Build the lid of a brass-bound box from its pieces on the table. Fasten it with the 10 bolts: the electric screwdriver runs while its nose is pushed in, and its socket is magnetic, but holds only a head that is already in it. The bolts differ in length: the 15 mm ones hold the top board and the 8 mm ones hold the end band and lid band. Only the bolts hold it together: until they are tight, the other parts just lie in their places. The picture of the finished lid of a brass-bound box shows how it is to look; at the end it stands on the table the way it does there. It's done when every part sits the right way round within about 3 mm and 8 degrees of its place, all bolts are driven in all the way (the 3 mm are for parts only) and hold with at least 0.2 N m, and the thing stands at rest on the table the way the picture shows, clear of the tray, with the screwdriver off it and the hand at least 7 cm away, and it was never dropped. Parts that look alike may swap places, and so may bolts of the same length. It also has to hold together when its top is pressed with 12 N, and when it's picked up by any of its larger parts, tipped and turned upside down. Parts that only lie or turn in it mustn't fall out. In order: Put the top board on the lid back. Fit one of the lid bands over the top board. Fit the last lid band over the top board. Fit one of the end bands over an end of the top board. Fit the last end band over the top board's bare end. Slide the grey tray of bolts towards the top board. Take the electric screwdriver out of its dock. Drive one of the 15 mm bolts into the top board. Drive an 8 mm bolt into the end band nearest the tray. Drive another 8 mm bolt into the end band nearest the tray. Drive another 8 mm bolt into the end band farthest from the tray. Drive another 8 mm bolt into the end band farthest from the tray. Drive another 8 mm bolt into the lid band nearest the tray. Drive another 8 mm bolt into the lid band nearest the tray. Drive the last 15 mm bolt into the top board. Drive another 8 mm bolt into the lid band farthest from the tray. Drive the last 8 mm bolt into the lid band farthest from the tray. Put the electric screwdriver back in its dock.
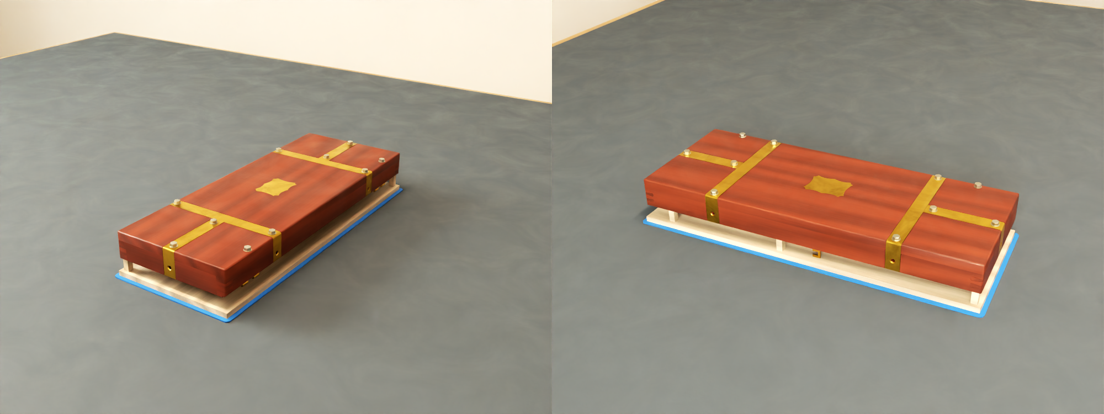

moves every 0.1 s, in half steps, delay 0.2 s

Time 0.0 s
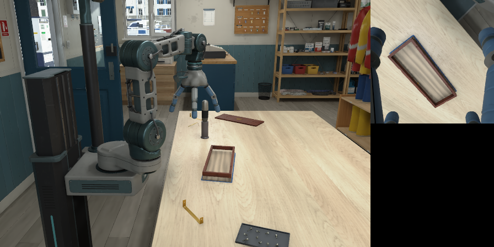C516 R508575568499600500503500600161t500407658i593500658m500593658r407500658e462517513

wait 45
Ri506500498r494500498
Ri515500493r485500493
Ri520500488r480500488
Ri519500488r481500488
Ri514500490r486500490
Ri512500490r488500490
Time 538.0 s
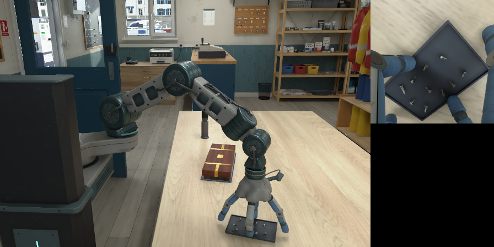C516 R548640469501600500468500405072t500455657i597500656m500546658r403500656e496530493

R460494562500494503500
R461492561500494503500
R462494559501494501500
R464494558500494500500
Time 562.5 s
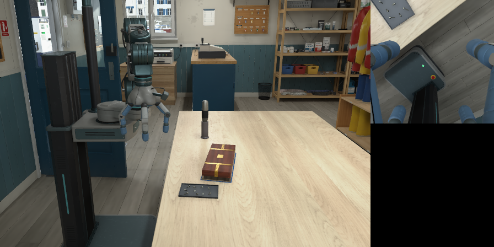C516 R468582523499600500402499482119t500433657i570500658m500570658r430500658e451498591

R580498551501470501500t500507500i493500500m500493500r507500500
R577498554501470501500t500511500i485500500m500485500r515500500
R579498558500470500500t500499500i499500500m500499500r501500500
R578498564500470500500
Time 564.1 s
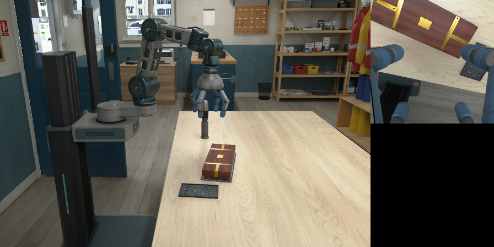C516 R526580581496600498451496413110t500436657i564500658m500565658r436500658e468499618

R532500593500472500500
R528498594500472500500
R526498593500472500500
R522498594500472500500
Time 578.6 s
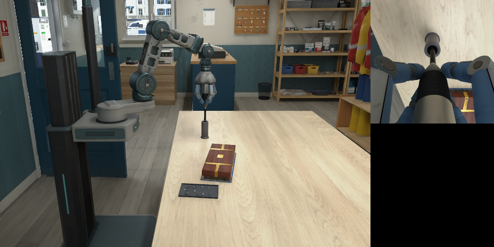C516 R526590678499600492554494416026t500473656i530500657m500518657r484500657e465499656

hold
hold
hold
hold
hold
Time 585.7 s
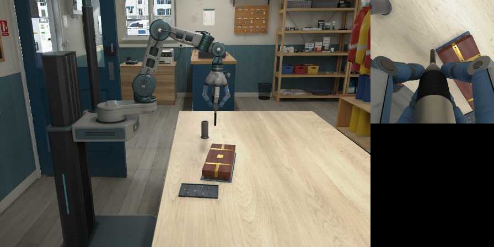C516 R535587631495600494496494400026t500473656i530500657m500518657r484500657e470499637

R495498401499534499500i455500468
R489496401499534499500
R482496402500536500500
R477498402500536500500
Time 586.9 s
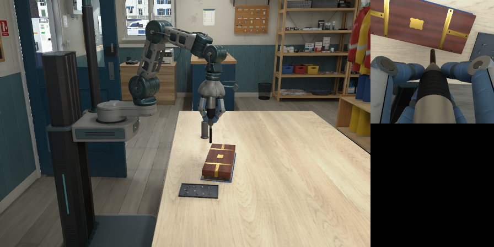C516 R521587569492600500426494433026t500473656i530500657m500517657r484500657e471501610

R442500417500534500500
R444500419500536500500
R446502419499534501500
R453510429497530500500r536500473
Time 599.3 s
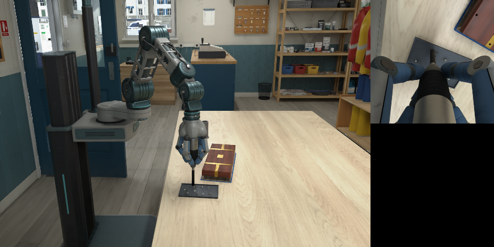C516 R508617534503600493587494451026t500473656i529500657m500517657r484500657e469506581

R521502497i453499465m501462472r534499476
R521502497i453499465m501462472r534499477
R523502498i453499465m501462472r534499477
R523502498499496499500i453499464m501462472r534499476
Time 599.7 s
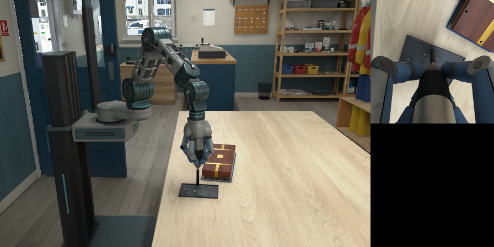C516 R512617534503600494587494451026t500473656i529500657m500517657r484500657e472508580

R521502497499486499500i453499464m501462472r534499476
R520500495500474500500i453499464m501462472r534499476
R520502495500466500500i453499464m501462472r534499476
R521502494499464499500i453499464m501462472r534499476
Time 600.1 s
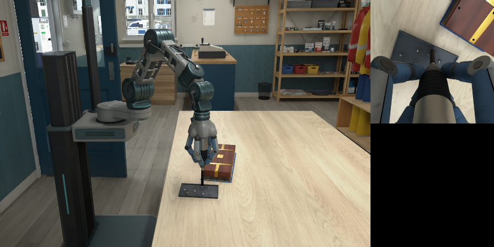C516 R517617533504600494591494460026t500473656i529500657m500517657r484500657e474510579

R523500495499462499500i453499464m501462472r534499476
R521500497499462499500i453499464m501462472r534499476
R521502497501462499500i453499464m501462472r534499476
R521502497501462499500i453499464m501462472r534499476
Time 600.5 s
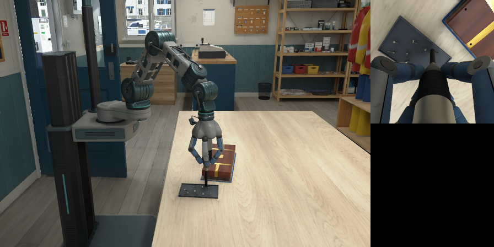C516 R521617532505600495599494486026t500473656i529500657m500517657r484500657e475511578

R521502497499464499500i453499464m501462472r534499476
R520502498499466499500i453499464m501462472r534499476
R517502501499474499500i453499464m501463472r534499476
R513502505500486500500i453499464m501463472r534499476
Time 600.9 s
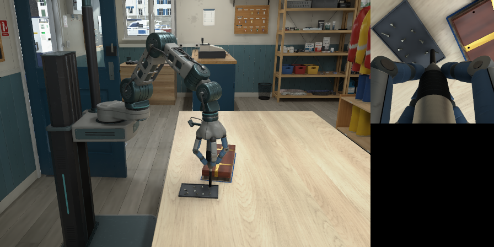C516 R525617532506600496599494513026t500473656i529500657m500517657r484500657e476513575

R507502510i453499464m501463472r534499476
R498502513i453499464m501462472r534499476
R494502511i453499464m501462472r534499476
R492500512i453499464m501462472r534499476
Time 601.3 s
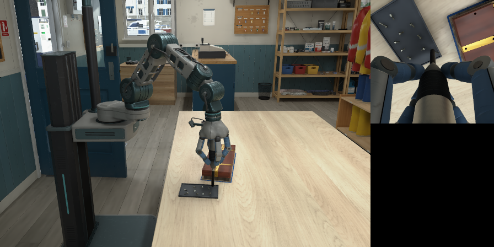C516 R527617533507600496598494520026t500473656i529500657m500517657r484500657e477513576

Ri453499464m501462472r534499476
R496500507i453499464m501463472r534499476
R497498503i453499464m501463472r534499476
R500496503i453499464m501463472r534499476
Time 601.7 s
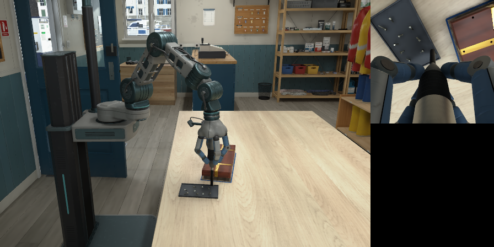C516 R526616534507600496598494519026t500473656i529500657m500517657r484500657e476512577

R501490501i453499464m501463472r534499476
R500482500501500499500i453499464m501463472r534499477
R499482499i453499464m501463472r534499477
Ri453499464m501463472r534498477
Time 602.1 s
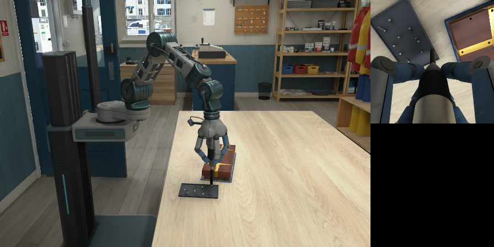C516 R526615535507600497598494519026t500473656i529500657m500517657r484500657e476511578

Ri453499464m501463472r534498476
Ri453499464m501463472r534498476
Ri453499464m501463472r534498476
Ri453499464m501463472r534498476
Ri453499464r534498477
Ri453499464r534498477
Ri453499464m501463473r534498477
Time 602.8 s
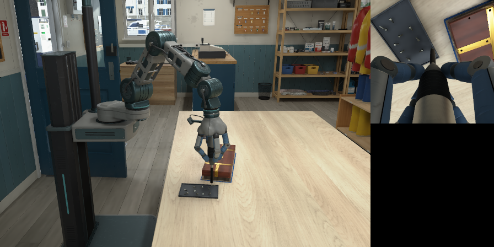C516 R526614535507600497598493519026t500473656i529500657m500517657r484500657e475511578

R499498499501502499500i453499464m501463473r534498477
R489498488510514493500i453499464m501463473r534498477
R474500475523528487500i453499464m501463473r534498477
R463504466530540480500i453499464m501463473r534498477
R459508465533544477500i453499464m501463473r534498477
R456512470536546477500i453499464m501463473r534498477
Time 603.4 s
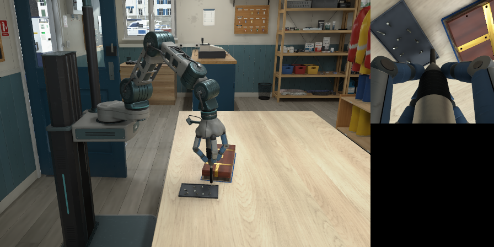C516 R523615532514599506599486505026t500473656i529500657m500517657r484500657e470512570

R454512471538546476500i453499464m501463473r534498477
R451516474536548474500i453499464m501463473r534498477
R451518480536548474500i453499464m501463473r534498477
R451522485538546476500i453499464m501463473r534498477
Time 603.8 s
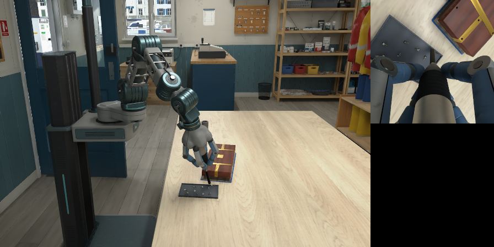C516 R515617526534591522591474467026t500473656i529500657m500517657r484500657e458516555

R451524491538546476500i453498464m501463473r534498477
R451528497535548476500i453498464m501463473r534498477
R453530503535548476500i453498464m501463473r534498477
R456530508536546474500i453498464m501463473r534498477
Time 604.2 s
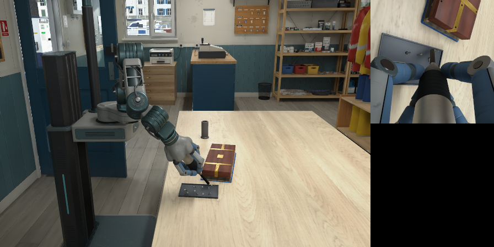C516 R505622523558577529568474432026t500473656i529500657m500517657r484500657e444523543

R457530513536546474500i453498464m501463473r534498477
R460528518536546477500i453498464m501463473r534498476
R464526523535546479500i453498464m501463473r534498476
R474524522528536483500i453498464m501463473r534498477
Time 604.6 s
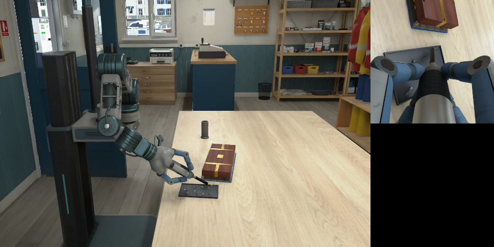C516 R497628524579558522537486408026t500473656i529500657m500517657r484500657e429533534

R482520516519524488500i453498464m501463473r534498477
R493510510510512493500i453498464m501463473r534498477
R497504503i453498464m501463473r534498476
Ri453498464m501463473r534498476
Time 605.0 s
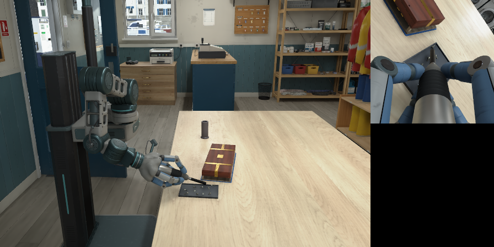C516 R493633528589545512513500401026t500473656i529500657m500517657r484500657e420542531

Ri453498464m501463473r534498477
Ri453498464m501463473r534498477
Ri453498464m501463473r534498476
Ri453498464m501463473r534498476
Ri453498463m501463473r534498476
Ri453498463m501463473r534498476
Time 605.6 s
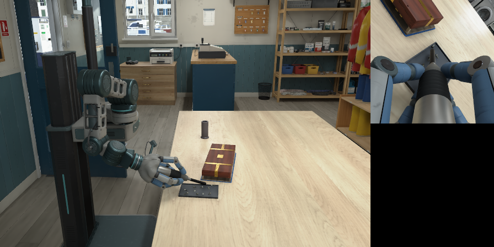C516 R492633528589544512513501401026t500473656i529500657m500517657r484500657e419542531

Ri453498464m501463473r534498476
Ri453498464m501463473r534498476
Ri453498464m501463473r534498476
Ri453498464m501463473r534498476
Ri453498464m501463473r534498476
Ri453498464m501463473r534498476
Ri453498464m501463473r534498476
R500500500i453498464m501463473r534498476
R500504500i453498464m501463473r534498476
R500504500i453498464m501463473r534498476
Ri453498464m501463473r534498476
Ri453498463m501463473r534498476
Ri453498463m501463473r534498476
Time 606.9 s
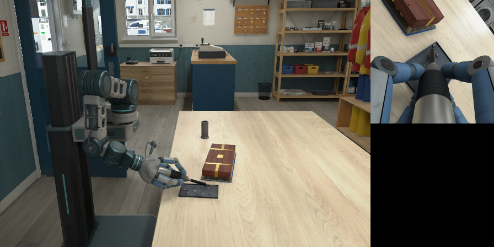C516 R493634528589544512513501401026t500473656i529500657m500517657r484500657e420543530

Ri453498463m501463473r534498476
Ri453498463m501463473r534498476
Ri453498463m501463473r534497476
Ri453498463m501463473r534497476
Ri453498463m501463473r534497476
Ri453498463m501463473r534497476
R499500499i453498463m501463473r534497476
R497502500i453498463m501463473r534497476
R499502501i453498463m501463473r534497476
R499502501i453498463m501464473r534497476
R500502500i453498463m501464473r534497476
Ri453498464m501464474r534497477
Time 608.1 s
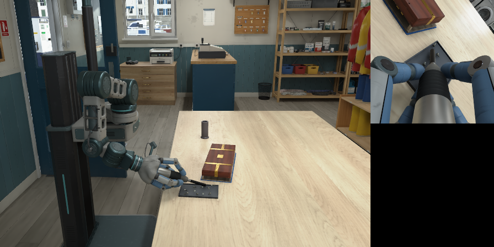C516 R492634528589544512513501401026t500473656i529500657m500517657r484500657e419543530

R500502500i453498464m501464474r534497477
Ri453498463m501464473r534497476
Ri453498463m501464473r534497476
R500502500i453498464m501464474r534497477
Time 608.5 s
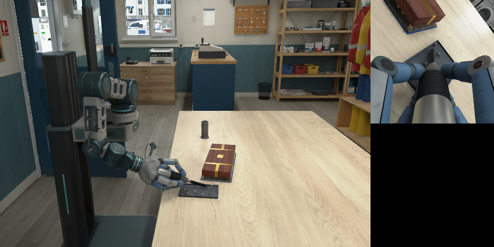C516 R492635528589544512513501401026t500473656i529500657m500517657r484500657e419544530

Ri453498464m501464474r534497477
R500502500i453498464m501464474r534497477
R500498500i453498464m501464474r533497477
Ri453498464m501464474r533497477
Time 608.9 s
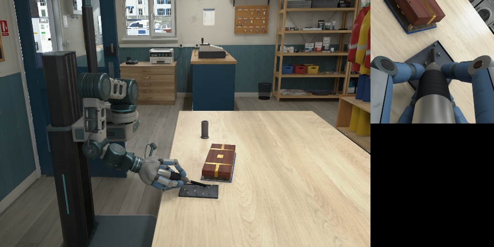C516 R492635528589544512513501401025t500473656i530500657m500517657r484500657e419545530

Ri453498464m501464474r534497477
Ri453498464m501464474r534497477
Ri453498463m501464474r534497476
Ri453498463m501464474r534497476
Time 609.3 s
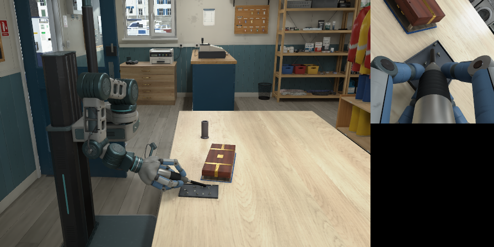C516 R492635528589544512513501401025t500473656i529500657m500517657r484500657e419545530

Ri453498463m501464474r534497476
Ri453498464m501464474r534497476
Ri453498464m501464474r534497476
Ri453498464m501464474r534497476
Ri453498464m501464474r534497476
Ri453498464m501464474r534497476
Ri453498464m501464474r534497476
Ri453498464m501464474r534497476
Ri453498464m501464474r534497476
Ri453498464m501464474r534497476
Ri453498464m501464474r534497476
R500498500i453498464m501464474r534497476
R500492500i453498463m501464474r534497476
R500486500i453498463m501464474r534497476
R500486500i453498463m501464474r534497476
Ri453498463m501464474r534497476
Ri453498463m501464474r534497476
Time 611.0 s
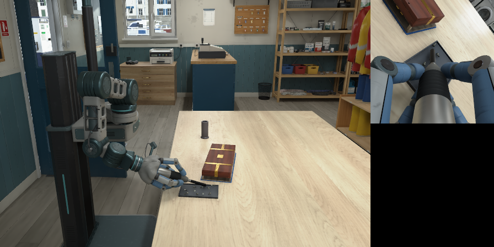C516 R492634527589544512512501401026t500473656i529500657m500517657r484500657e420542531

Ri453498463m501464474r534497476
Ri453498463m501464474r534497476
Ri453498463m501464474r534497476
Ri453498463m501464474r534497476
Ri453498463m501464474r534497476
R499498501i453497463m501464474r534497476
Ri453497464m501464475r534497476
Ri453497464m501464475r534497476
Ri453497464m501464475r534497476
Ri453497463m501464474r534497476
Ri453497463m501464474r534497476
Ri453497463m502464474r534497476
Ri453497463m502464474r534497476
Ri453497463m502464474r534497476
Ri453497463m502464474r534497476
Ri453497463m502464474r534497476
Ri453497463m502464474r534497476
Ri453497463m502464474r534497476
Ri453497464m502465475r534497476
Ri453497464m502465475r534497476
Ri453497464m502465475r534497476
Ri453497464m502464475r534497476
Ri453497464m502465475r534497476
Ri453497464m502465475r534497476
Ri453497464m502465475r534497476
R501500501500502500500i453497464m502465475r534497476
R508504512500508500500i453497464m502465475r534497476
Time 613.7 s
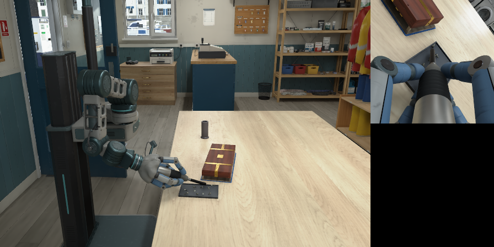C516 R492633528589544512513501401025t500473656i529500657m500517657r484500657e419542531

R515506522500514500500i453497464m502465475r534497476
R516506520500512500500i453497464m502465475r534497476
R514506512500508500500i453497464m502465475r534497476
R510504505i453497464m502465475r534497476
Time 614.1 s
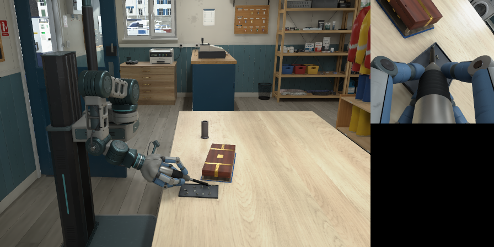C516 R495635531590544505505501400025t500473656i529500657m500517657r484500657e420543531

R508502503i453497464m502465475r534497476
R510500502i453497464m502465475r533497476
R511500500500500503500i453497464m502465475r533497476
R510500499i453497464m502465475r533497476
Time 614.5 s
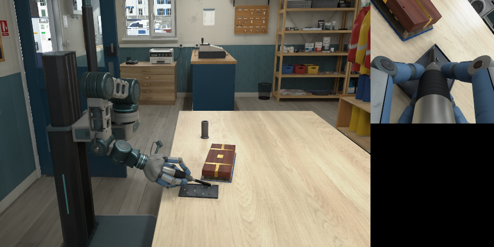C516 R497635531590544504504501400025t500473656i529500657m500517657r484500657e422544531

R508502500i453497464m502465475r533497477
R507502502i453497464m502465475r533497477
R507504502i453497464m502465475r533496477
Ri453497464m502465475r533496477
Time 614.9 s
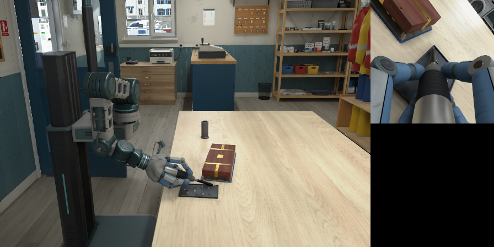C516 R499635531590544503503501400025t500473656i530500657m500517657r484500657e424545531

R504502502i453497464m502465475r533496477
R506500500i453497464m502465475r533496477
R507498502i453497464m502465475r533496477
R507496502504500504500i453497464m502465475r533496477
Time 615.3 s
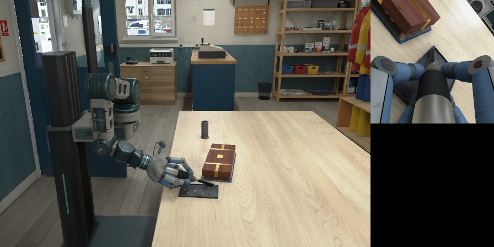C516 R500635531590543503503501400025t500473656i530500657m500517657r484500657e424545531

R506496500510504505500i453497464m502465475r533496476
R504496502520508504500i453497464m502465475r533496476
R504498504525512504500i453497464m502465475r533496476
R504500504528512504500i453497464m502465475r533496476
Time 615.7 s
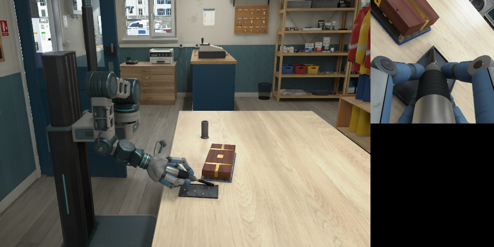C516 R500635531589545504500508400025t500473656i529500657m500517657r484500657e425544532

R504500504531512504500i453497464m502465475r533496476
R504500504531514504500i453497464m502465475r533496477
R504500504531514504500i453497464m502465475r533496477
R504500504531512504500i453497464m502465475r533496476
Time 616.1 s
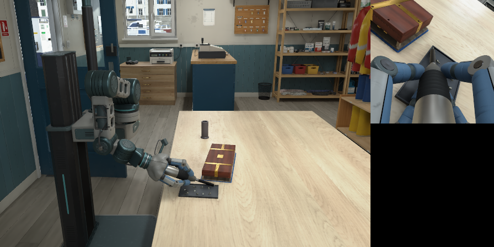C516 R500635531589546505490529405025t500473656i529500657m500517657r484500657e426543532

R504498504531512504500i453497464m502465475r533496476
R505498506531514504500i453497464m502465475r533496477
R504498507530514502500i453497464m502465475r533496477
R503498506530512502500i453497464m502465475r533496477
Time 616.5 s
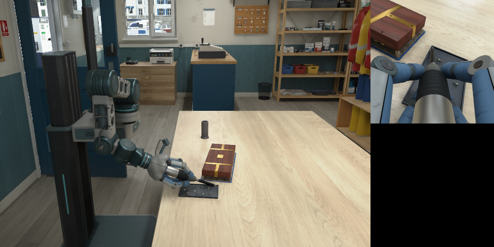C516 R500635532588547507480549415025t500473656i529500657m500517657r484500657e426542532

R503500503531512504500i453497464m502465475r533496476
R503498503530512505500i453497464m502465475r533496476
R501498504530512505500i453497464m502465475r533496477
R501498504531512504500i453497464m502465475r533496477
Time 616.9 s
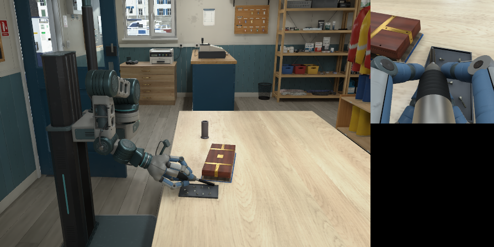C516 R500635533588547508472566430025t500473656i530500657m500517657r484500657e426542531

R503498503531512504500i453497464m502465475r533496477
R503498503531512504500i453497464m502465475r533496476
R501498504530512505500i453497464m502465475r533496476
R501498504530512505500i453497464m502465475r533496477
